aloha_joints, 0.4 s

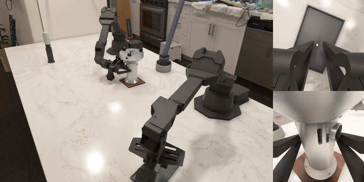R joints 46 44 86 89 80 -129, 264 35 84, -62 77 -13, 78 63 -1, 61. L joints -21 49 51 6 101 -164, 527 624 44, -28 -21 -94, -59 80 0, 17. Camera 831 974 565, -47 -73 -49, -84 54 0
[-0.359, 0.847, 0.883, 0.102, 1.759, -2.866, 0.26, 0.811, 0.764, 1.503, 1.551, 1.388, -2.248, 0.92]

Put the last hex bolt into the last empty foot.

[-0.359, 0.849, 0.888, 0.101, 1.748, -2.868, 0.30, 0.811, 0.764, 1.503, 1.551, 1.388, -2.248, 0.85]
